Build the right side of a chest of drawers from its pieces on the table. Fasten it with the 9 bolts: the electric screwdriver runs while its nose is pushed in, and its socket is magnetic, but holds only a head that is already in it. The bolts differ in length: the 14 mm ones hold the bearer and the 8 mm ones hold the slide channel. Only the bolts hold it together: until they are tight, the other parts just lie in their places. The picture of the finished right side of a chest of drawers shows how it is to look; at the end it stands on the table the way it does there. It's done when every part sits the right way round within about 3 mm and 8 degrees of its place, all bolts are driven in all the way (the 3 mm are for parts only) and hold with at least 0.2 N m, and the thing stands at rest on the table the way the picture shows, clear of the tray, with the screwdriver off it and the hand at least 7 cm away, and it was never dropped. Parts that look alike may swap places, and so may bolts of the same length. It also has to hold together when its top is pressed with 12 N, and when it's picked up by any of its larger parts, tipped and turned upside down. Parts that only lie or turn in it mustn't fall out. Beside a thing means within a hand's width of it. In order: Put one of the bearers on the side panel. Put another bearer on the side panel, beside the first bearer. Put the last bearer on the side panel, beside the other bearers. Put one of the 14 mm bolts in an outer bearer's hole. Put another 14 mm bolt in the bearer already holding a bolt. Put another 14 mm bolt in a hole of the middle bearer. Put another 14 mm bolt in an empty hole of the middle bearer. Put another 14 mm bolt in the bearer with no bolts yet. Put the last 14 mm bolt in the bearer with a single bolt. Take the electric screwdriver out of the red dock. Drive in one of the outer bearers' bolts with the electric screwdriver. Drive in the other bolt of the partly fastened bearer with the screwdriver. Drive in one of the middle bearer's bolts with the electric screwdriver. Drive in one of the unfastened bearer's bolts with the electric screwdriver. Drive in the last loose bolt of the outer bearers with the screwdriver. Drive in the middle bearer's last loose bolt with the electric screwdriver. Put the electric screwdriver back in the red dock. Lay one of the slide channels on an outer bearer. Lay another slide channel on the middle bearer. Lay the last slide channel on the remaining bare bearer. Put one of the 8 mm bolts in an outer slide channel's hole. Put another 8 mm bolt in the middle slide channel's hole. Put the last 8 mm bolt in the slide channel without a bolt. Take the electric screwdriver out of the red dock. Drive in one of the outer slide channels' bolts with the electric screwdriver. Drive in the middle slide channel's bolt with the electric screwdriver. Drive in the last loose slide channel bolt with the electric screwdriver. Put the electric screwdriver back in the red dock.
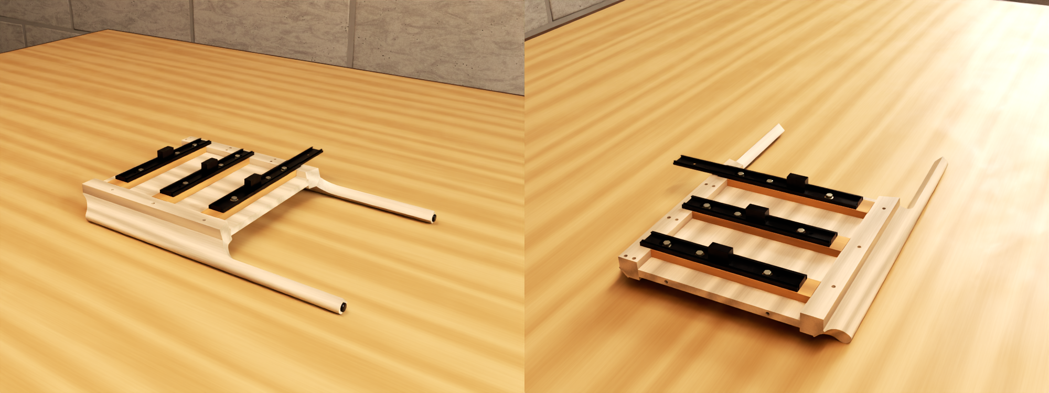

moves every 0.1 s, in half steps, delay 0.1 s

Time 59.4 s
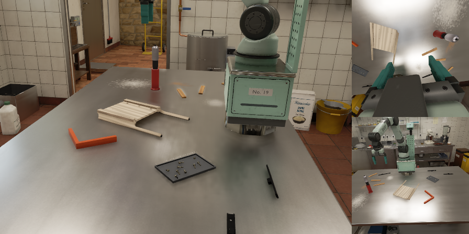C521 R470529598500600500509500600094e537440562

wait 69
R503506503500502500466
R508514507500508500500
R518532516500518500500
R529552524500528500500
R538570534500538500500
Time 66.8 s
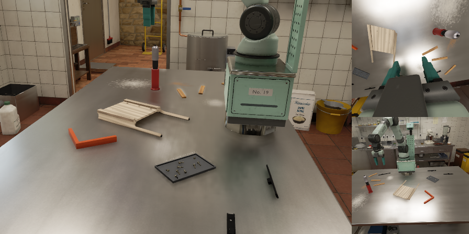C521 R473534600500600500518500598060e537440563

R543578538500542500500
R545582537500544500500
R545584537500544500500
R544586535500542500500
R545588533500542500500
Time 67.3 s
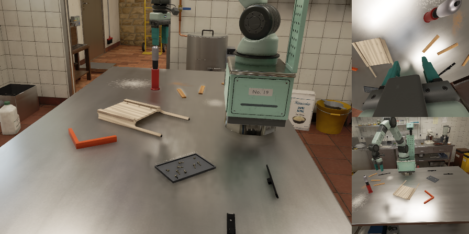C521 R484555610500600500554500584060e533444568

R542588534500542500500
R544590537502542501500
R542588534502542501500
R543588532500542500500
R543588532500540500500
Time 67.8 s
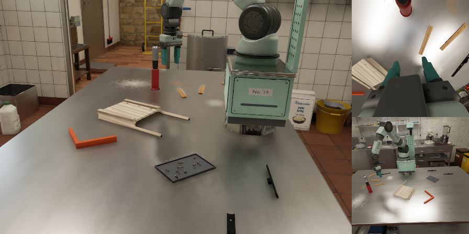C521 R496579619500600500582500557060e526453579

R543592532500538500500
R542588530500538500500
R537578525500534500500
R531562519502528501500
R521540513502518501500
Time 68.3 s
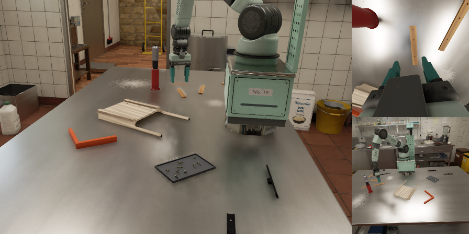C521 R507601626500600499596500527060e522467594

R512522509500510500500
R503510503
hold
hold
hold
hold
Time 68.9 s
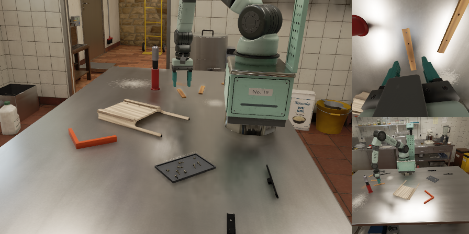C521 R509605628500600500598500521060e522472598

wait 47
R500500500500500500476
R500508504
R500520511
R500532515
R500540515
R499538513502502501500
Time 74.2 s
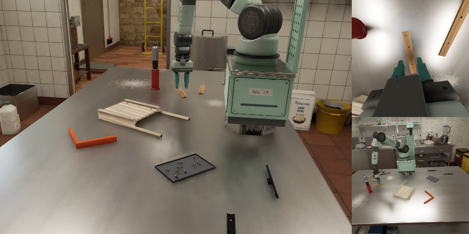C521 R509609629500600499598500521036e521475601

R500530506
R501518503
hold
hold
hold
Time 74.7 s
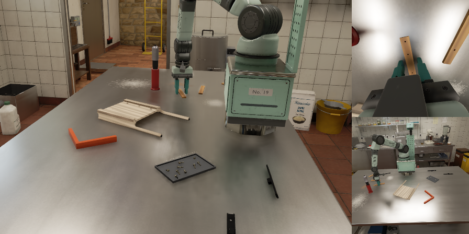C521 R509616631500600500598500520036e520481604

hold
hold
hold
hold
hold
hold
hold
hold
R500500500500500500464
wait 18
R500494500
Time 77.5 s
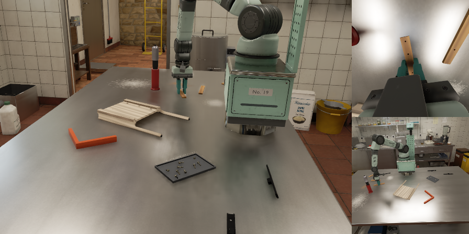C521 R509616631500600500598500520019e520481604

R500482500
R490468492500502500500
R474452473501508498500
R457446451499514497500
R445446437499518497500
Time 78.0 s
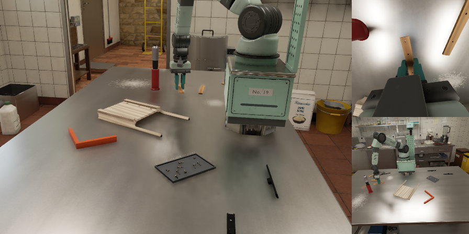C521 R505608627500600500599499516019e519475599

R438450428501522498500
R438456424501522498500
R436462421501522498500
R436470417501524498500
R436478412503524499500
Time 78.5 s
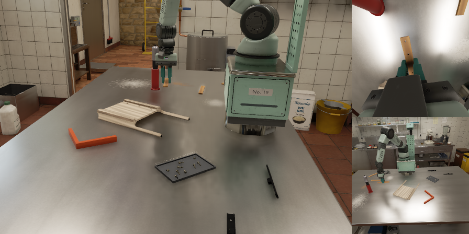C521 R489596608502600501600498497019e509466576

R438484411503524499500
R438488407503524499500
R441494406503524499500
R445504405502524501500
R450514409504524501500
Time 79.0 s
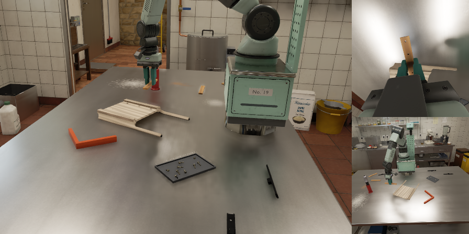C521 R473593584504600503597497475019e502466551

R451524406504522501500
R451530406504522501500
R454534404502522501500
R461538414502520501500
R470536430502516501500
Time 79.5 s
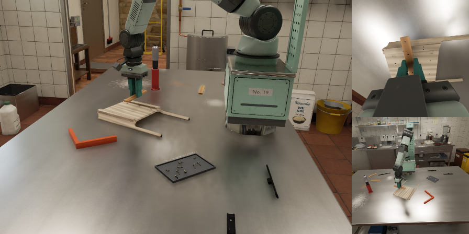C521 R461600559504600505589499455019e497474529

R481528456502510501500
R490518477499506502500
hold
hold
R500500500
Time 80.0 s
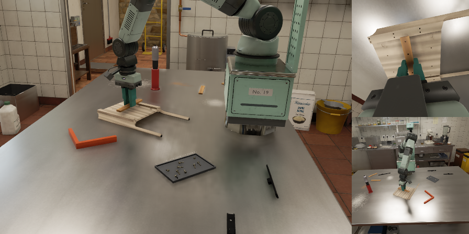C521 R457605551504600505586500449019e495481521

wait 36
R500502500
R500506500503502499500
R500510500
R500512500
R498510499
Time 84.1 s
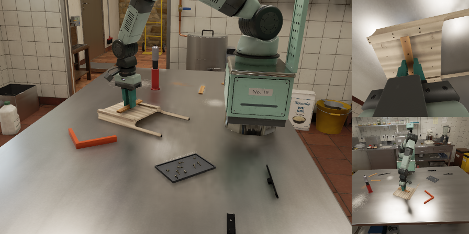C521 R457606551504600507586500448019e495482520

hold
R499502497
R499502497
R498502495
R497502497497500503500
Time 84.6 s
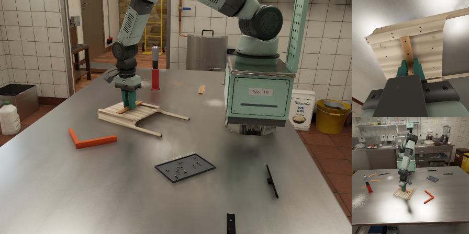C521 R457608550504600506586500448019e494483520

R499504497494500504500
R498504499492500503500
R499504497494500504500
R499504497497500503500
R501506498
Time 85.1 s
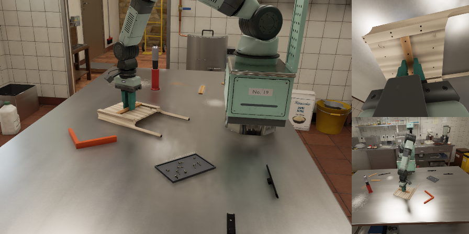C521 R457609550501600502586500448019e494482524

R500508500
R500508500
R500510500
R500512500
R500500500500500500500
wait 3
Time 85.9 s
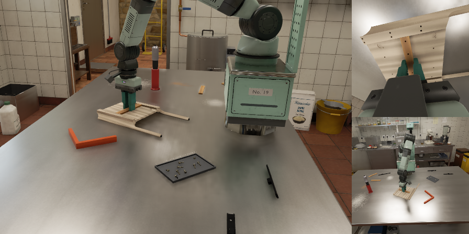C521 R457609549501600501586500448019e494482525

hold
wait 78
R500500500500500500514
R500500500500500500511
hold
hold
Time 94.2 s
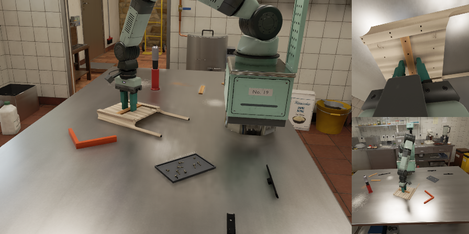C521 R457609549501600501586500448033e494482525

hold
R500490500
R501478503
R508466523500498500500
R521458551500496500500
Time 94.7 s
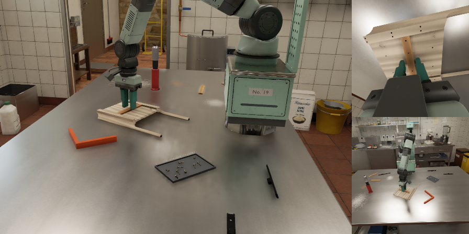C521 R457606550501600501586500449030e494480525

R530458576500494500500
R538468590500492500500
R545474599500490500500
R549478599501490498500
R553482600501490498500
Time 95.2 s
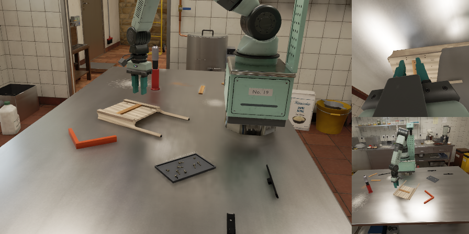C521 R466597572500600501589500455030e498471539

R556488597500490500530
R559490596500490500500
R557492589500492500500
R561494591500492500500
R566498588500490500500
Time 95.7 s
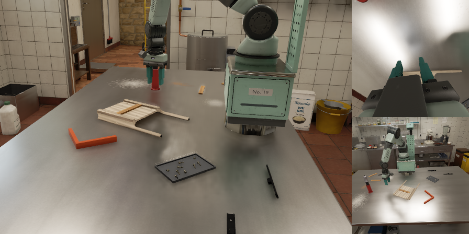C521 R481594597500600501593500463052e504466560

R571500586500490500500
R575502581501490498500
R579506583501490498500
R577512578500490500500
R580516575500492500500
